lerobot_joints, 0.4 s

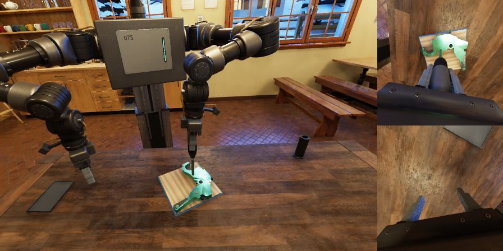R joints 83 47 -108 125 -74 -17 61, 389 -299 143, 0 0 -100, -97 -26 0, 80. L joints 92 16 -107 112 -68 -4 80, 435 82 192, -2 -10 -99, 97 -26 0, 35. Torso joints 816. Base. Camera 938 -85 572, -83 26 -49, 33 94 -5
{"right_j1.pos": 82.8, "right_j2.pos": 46.8, "right_j3.pos": -107.6, "right_j4.pos": 124.6, "right_j5.pos": -73.7, "right_j6.pos": -17.1, "right_j7.pos": 61.2, "right_grip.pos": 73, "left_j1.pos": 91.8, "left_j2.pos": 15.9, "left_j3.pos": -107.4, "left_j4.pos": 112.1, "left_j5.pos": -68.2, "left_j6.pos": -3.7, "left_j7.pos": 80.0, "left_grip.pos": 32, "t1.pos": 815.7, "forward.pos": 0.0, "left.pos": 0.0, "turn_left.pos": 0.0}

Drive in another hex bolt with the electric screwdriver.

{"right_j1.pos": 82.0, "right_j2.pos": 46.5, "right_j3.pos": -107.8, "right_j4.pos": 123.8, "right_j5.pos": -73.2, "right_j6.pos": -17.6, "right_j7.pos": 60.6, "right_grip.pos": 73, "left_j1.pos": 83.3, "left_j2.pos": 17.3, "left_j3.pos": -96.6, "left_j4.pos": 110.6, "left_j5.pos": -78.9, "left_j6.pos": -8.3, "left_j7.pos": 77.5, "left_grip.pos": 0, "t1.pos": 821.8, "forward.pos": 0.2, "left.pos": 0.0, "turn_left.pos": 0.0}
